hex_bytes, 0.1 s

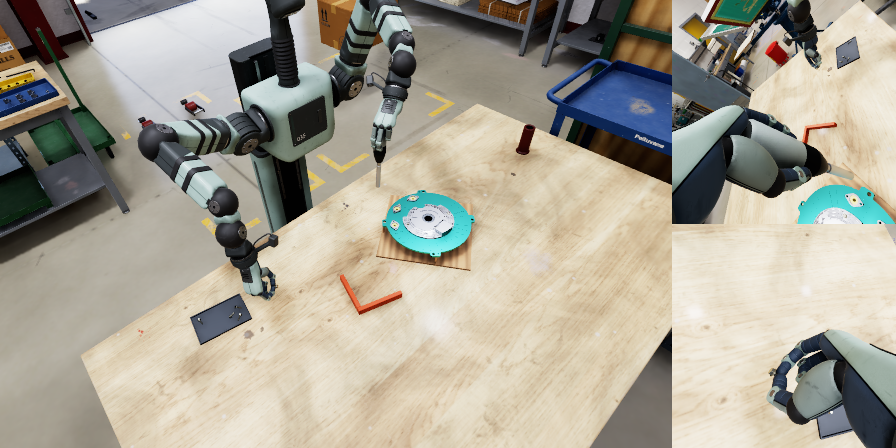R -221 869 624, 41 82 40, -17 50 -85, 0, tips 15 35 90, 17 46 92, 6 38 54, -8 36 48. L 73 656 921, -7 100 -7, 39 9 92, 27, tips 13 -19 104, 21 -59 105, 5 -58 106, -9 -36 47. Base. Camera 983, -5 72 69, 100 7 0

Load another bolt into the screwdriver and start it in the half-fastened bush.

8897A782F87F869772FFF80080080080080080080080080080080080082F7A07C48188227FFDA4800800800800800800800800800800800800800800800
